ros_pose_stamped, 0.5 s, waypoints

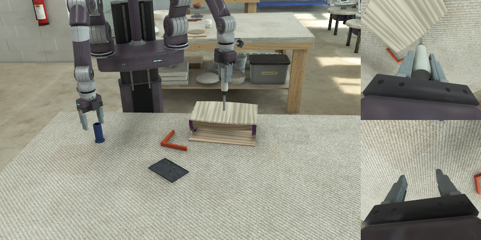R 414 -265 181, 0 0 -100, -56 83 0, 68. L 457 307 328, 0 -1 -100, 97 26 0, 35. Base. Camera 1728 -164 841, -87 18 -46, 23 97 -4
right_pose: {position: {x: 0.4139, y: -0.2645, z: 0.1811}, orientation: {x: -0.290, y: 0.957, z: -0.001, w: 0.001}}
right_gripper: {position: 0.0677}
left_pose: {position: {x: 0.4568, y: 0.3066, z: 0.3282}, orientation: {x: 0.609, y: 0.793, z: -0.003, w: 0.002}}
left_gripper: {position: 0.0346}
base: {forward: 0.0000, left: 0.0000, turn_left: 0.000}

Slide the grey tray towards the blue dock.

right_pose: {position: {x: 0.4126, y: -0.2649, z: 0.1817}, orientation: {x: -0.290, y: 0.957, z: -0.002, w: 0.002}}
left_pose: {position: {x: 0.4553, y: 0.3062, z: 0.3299}, orientation: {x: 0.608, y: 0.794, z: -0.002, w: 0.001}}
left_gripper: {position: 0.0246}
